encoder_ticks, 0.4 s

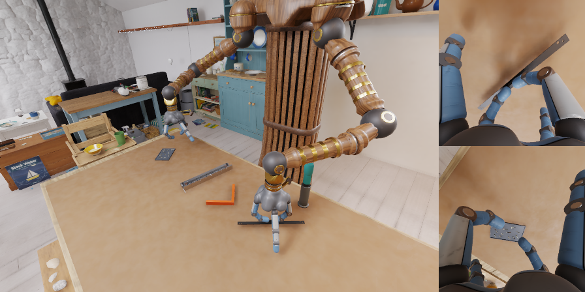R joints 85 64 -107 114 60 -86 29, 521 -436 139, 0 0 -100, 100 8 0, 48, tips 0 -34 163, 144 0 159, 0 34 163, -140 0 163. L joints 65 51 -100 93 50 -84 -14, 623 337 34, 0 0 -100, -67 74 0, 11, tips 0 15 163, 125 0 172, 0 -16 163, -125 0 173. Torso joints 457. Base. Camera 1161 658 737, -59 -65 -49, -71 70 -7
3014,2779,835,3343,2728,1065,2378,48,0,-34,163,144,0,159,0,34,163,-140,0,163,2792,2630,908,3106,2618,1095,1886,11,0,15,163,125,0,172,0,-16,163,-125,0,173,457,0,0,2048

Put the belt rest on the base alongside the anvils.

3013,2780,835,3343,2728,1064,2377,48,0,-34,163,147,0,157,0,34,163,-146,0,157,2750,2672,915,3189,2660,1046,1838,0,0,11,160,116,0,176,0,-10,159,-118,0,176,456,0,0,2048
